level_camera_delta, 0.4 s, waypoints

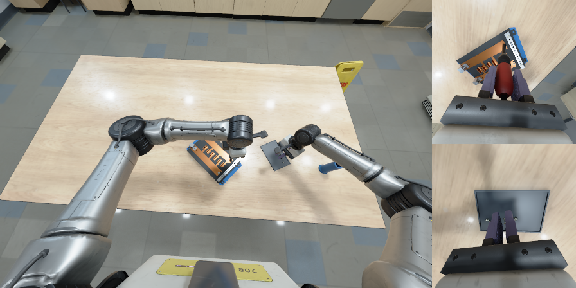R 321 687 213, -26 95 -17, -55 0 83, 10. L 71 549 186, 1 100 0, 10 0 -100, 30. Base. Camera 734, 0 93 36, 100 0 0

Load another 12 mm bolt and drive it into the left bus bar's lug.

R499506499500500500499 L500501500500500500470 B500500500
